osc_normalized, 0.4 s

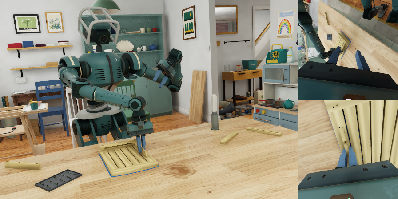R 600 -124 35, 2 0 -100, -28 -96 0, 7. L 377 171 294, 0 -71 -71, 0 71 -71, 47. Base. Camera 1559 -754 447, -80 58 -16, 59 80 -8

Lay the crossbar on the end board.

[0.004, -0.002, -0.015, 0.000, 0.000, 0.000, 1.00, 0.000, 0.000, 0.000, 0.000, 0.000, 0.000, 0.14, 0.000, 0.000, 0.000]
